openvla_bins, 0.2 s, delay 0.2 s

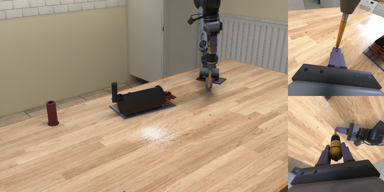R 307 -215 1517, 12 91 39, -8 -38 92, 35. L 309 -35 1608, -15 74 -66, -98 -4 17, 2. Base. Camera 647, -1 -93 -38

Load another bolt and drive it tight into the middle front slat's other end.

128 127 127 128 128 128 0 128 128 128 128 128 128 0 128 128 128
